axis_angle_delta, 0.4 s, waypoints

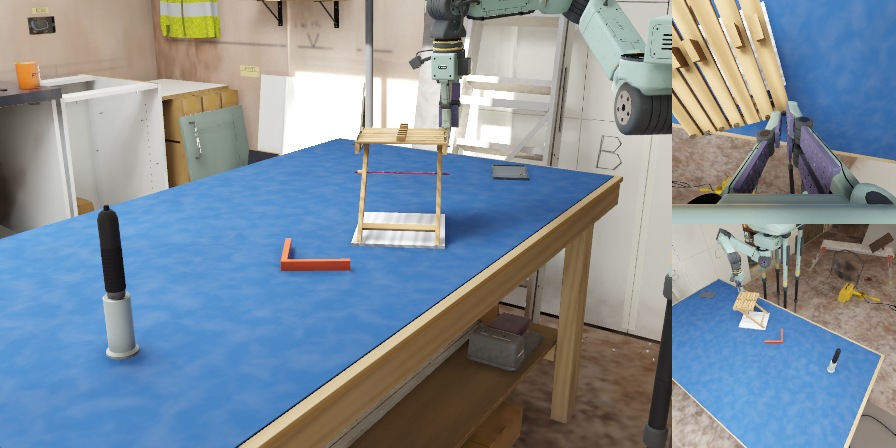R 625 91 227, -3 -1 -100, 20 -98 1, 5. Base. Camera -122 1554 529, 56 -77 -32, -81 -58 -1

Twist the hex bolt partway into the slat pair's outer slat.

position: 0.0 0.0 0.0; gripper: 2.1
base: 0.0 0.0 0.0
